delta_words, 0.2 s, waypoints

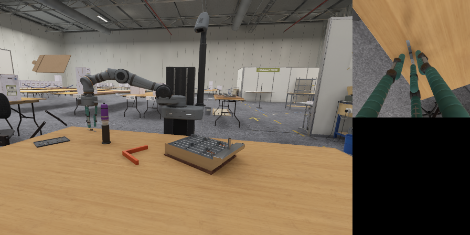R -583 286 1127, 0 100 -2, 6 -2 -100, 33. Base. Camera 1086, 0 19 98, 100 -2 0

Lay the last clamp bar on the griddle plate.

R down 9 tipaway 0 close 12
